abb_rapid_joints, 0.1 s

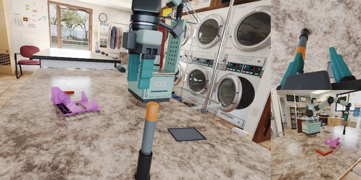R joints -53 52 12 57 -10 75 61, 329 494 286, -2 -5 -100, 4 -100 5, 54. Camera 500 835 371, -42 -86 -28, -91 41 10
MoveAbsJ [-52.9,52.2,11.6,56.8,-10.2,74.6,60.8], vmax, fine, tool0;
g_MoveTo 54.1;

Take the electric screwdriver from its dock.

MoveAbsJ [-56.4,54.8,11.3,53.5,-9.6,72.7,65.4], vmax, fine, tool0;
